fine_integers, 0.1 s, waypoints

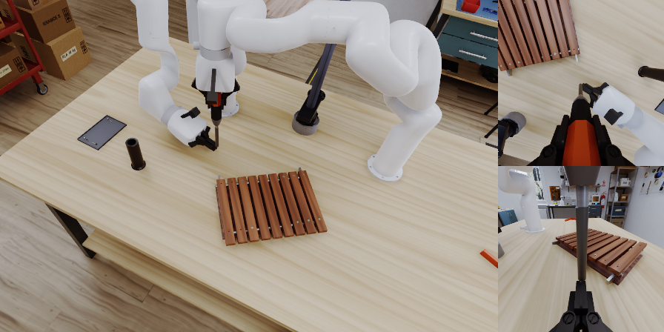R 321 -242 77, 11 97 -23, 99 -11 0, 0. L 325 -217 281, 0 1 -100, 40 -91 -1, 30. Camera 958 134 887, -59 -21 -78, -42 90 8
32135,-24183,7711,-14695,-13096,-11635,0,32492,-21666,28051,-30660,-6461,49,3049

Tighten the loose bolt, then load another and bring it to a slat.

32134,-24096,7787,-14716,-13095,-11598,0,32437,-21885,28149,-30793,-6538,194,0
